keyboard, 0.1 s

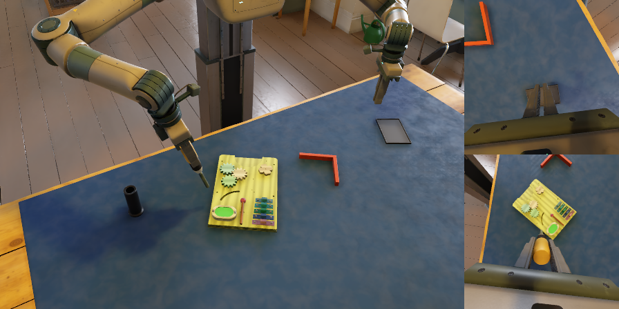R -113 723 741, 24 96 17, 46 5 -89, 34. L 534 828 1150, 0 100 0, 3 0 100, 8. Base. Camera 1736, 0 69 72, 100 0 0

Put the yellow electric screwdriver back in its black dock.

R> a19 r6 k2 q3 j1 x34
